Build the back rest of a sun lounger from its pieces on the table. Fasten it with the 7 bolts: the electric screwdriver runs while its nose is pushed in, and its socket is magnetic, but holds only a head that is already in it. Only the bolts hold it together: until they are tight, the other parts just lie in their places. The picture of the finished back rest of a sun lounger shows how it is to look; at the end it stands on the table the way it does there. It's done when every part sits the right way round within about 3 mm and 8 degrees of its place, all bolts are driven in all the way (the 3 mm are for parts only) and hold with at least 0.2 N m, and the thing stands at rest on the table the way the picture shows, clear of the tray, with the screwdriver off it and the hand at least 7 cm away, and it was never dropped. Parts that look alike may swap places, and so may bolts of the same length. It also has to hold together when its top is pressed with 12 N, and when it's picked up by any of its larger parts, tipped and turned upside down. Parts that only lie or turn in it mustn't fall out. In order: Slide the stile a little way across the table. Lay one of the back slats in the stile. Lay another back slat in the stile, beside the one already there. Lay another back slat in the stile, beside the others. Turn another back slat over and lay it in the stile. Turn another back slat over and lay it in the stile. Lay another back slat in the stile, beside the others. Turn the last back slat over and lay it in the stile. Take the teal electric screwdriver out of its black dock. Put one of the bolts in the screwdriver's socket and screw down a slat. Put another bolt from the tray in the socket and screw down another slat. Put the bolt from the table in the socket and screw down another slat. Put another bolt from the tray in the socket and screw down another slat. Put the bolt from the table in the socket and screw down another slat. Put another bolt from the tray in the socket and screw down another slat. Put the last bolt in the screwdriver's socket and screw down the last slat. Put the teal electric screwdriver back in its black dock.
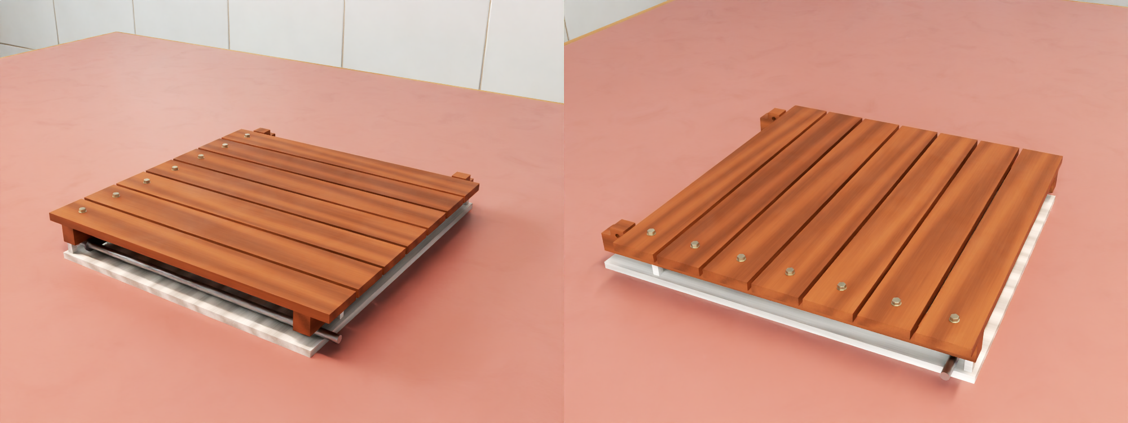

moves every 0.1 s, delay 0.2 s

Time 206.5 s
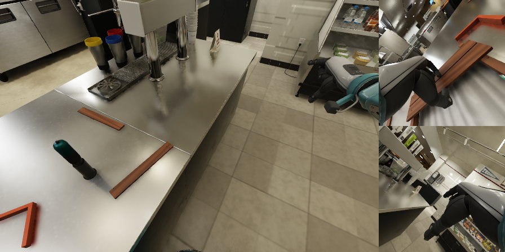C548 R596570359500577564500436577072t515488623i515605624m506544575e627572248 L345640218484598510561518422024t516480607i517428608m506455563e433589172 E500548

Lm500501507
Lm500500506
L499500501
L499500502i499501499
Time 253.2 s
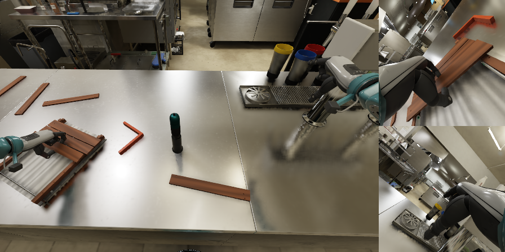C548 R596570359500577564500436577072t515488623i515605624m506544575e627572248 L366640344500598520461519410020t516478607i517430608m506455563e390591253 E500548

hold
L501501500
hold
L500501500
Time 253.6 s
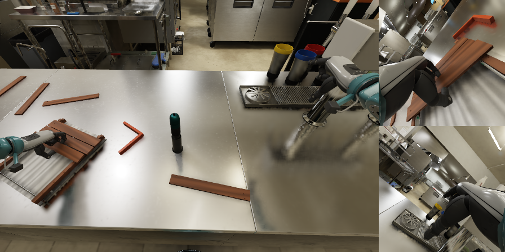C548 R596570359500577564500436577072t515488623i515605624m506544575e627572248 L366640344500598520461519410020t516478607i517430608m506455563e390591253 E500548

L500501500
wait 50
Lt500495499i501506498
Lt500499500i500501500
Lt500501500i500499500
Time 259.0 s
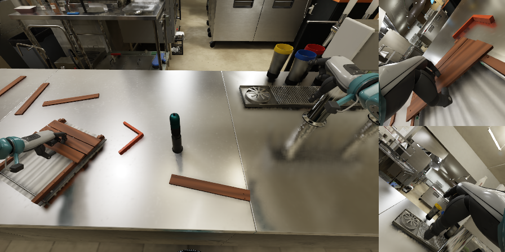C548 R596570359500577564500436577072t515488623i515605624m506544575e627572248 L366641344500598520461518410020t516478607i517430608m506455563e391591254 E500548

Lt500502500i500498500
Lt500503500i500498500
Lt499503500i499497500
Lt499503500i499496500m500500501
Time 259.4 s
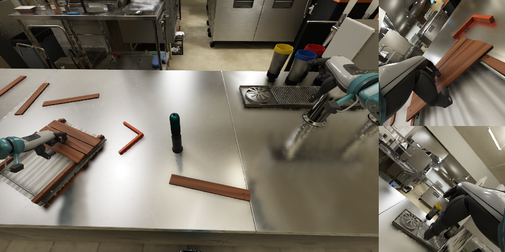C548 R596570359500577564500436577072t515488623i515605624m506544575e627572248 L366641344500598520461518410022t516479607i517428608m506455563e391591254 E500548

Lt500501500i500497500m500501505
hold
L500501501i500499500
L501501501
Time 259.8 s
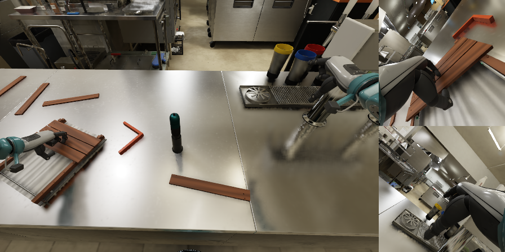C548 R596570359500577564500436577072t515488623i515605624m506544575e627572248 L366641344500598520461519410027t515482607i516425607m506456566e391591254 E500548

L501500502
L501500503
L501500503
L501500502
